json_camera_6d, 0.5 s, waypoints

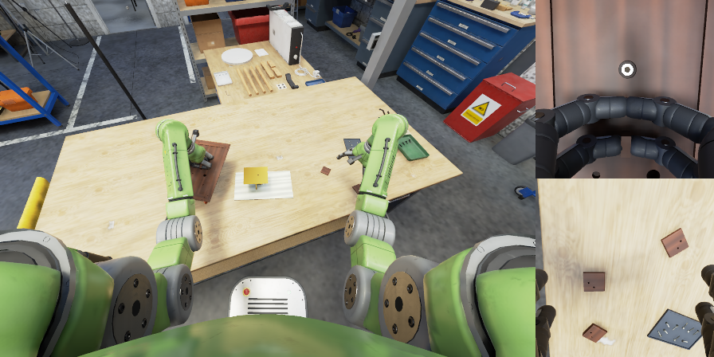R 356 -41 773, 0 42 91, -49 -79 37, 126, tips 18 -74 147, 18 74 147, -18 74 147, -18 -74 147. L -282 -64 813, 4 30 95, 98 15 -9, 0, tips 18 6 129, 18 -4 129, -18 -8 130, -18 11 130. Base. Camera 794, 0 -54 -84
{"right": {"position": [0.356, -0.041, 0.773], "rotation": [-0.873, 0.444, -0.204, -0.488, -0.792, 0.367], "gripper": 0.126, "thumb": [0.018, -0.074, 0.147], "index": [0.018, 0.074, 0.147], "middle": [-0.018, 0.074, 0.147], "ring": [-0.018, -0.074, 0.147]}, "left": {"position": [-0.282, -0.064, 0.813], "rotation": [0.171, -0.942, 0.290, 0.984, 0.150, -0.093], "gripper": 0.000, "thumb": [0.018, 0.006, 0.129], "index": [0.018, -0.004, 0.129], "middle": [-0.018, -0.008, 0.130], "ring": [-0.018, 0.011, 0.130]}, "base": [0.000, 0.000, 0.000]}

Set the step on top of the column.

{"right": {"position": [0.356, -0.040, 0.773], "rotation": [-0.873, 0.443, -0.205, -0.488, -0.792, 0.367], "gripper": 0.126, "thumb": [0.018, -0.074, 0.147], "index": [0.018, 0.074, 0.147], "middle": [-0.018, 0.074, 0.147], "ring": [-0.018, -0.074, 0.147]}, "left": {"position": [-0.171, -0.058, 0.807], "rotation": [0.632, -0.756, 0.170, 0.754, 0.548, -0.362], "gripper": 0.000, "thumb": [0.018, -0.009, 0.118], "index": [0.018, 0.019, 0.111], "middle": [-0.018, 0.016, 0.111], "ring": [-0.018, -0.015, 0.110]}, "base": [0.000, 0.000, 0.000]}
